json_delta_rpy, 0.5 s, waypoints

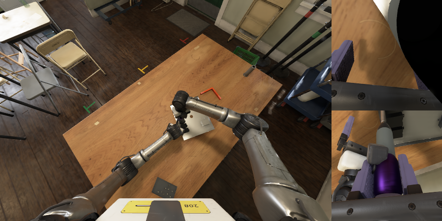R 437 -100 205, -21 -14 -97, 38 -92 5, 36. L 390 -76 64, 31 -14 -94, -42 -91 0, 94. Base. Head 0 69. Camera 216 1 883, 36 0 -93, 0 -100 0

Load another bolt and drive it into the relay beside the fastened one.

{"right": {"position": {"x": -1.8, "y": -2.4, "z": -2.3}, "rotation": {"roll": 1.0, "pitch": 1.1, "yaw": 0.1}, "grip": 0.01}, "left": {"position": {"x": -0.5, "y": -1.0, "z": 0.0}}}
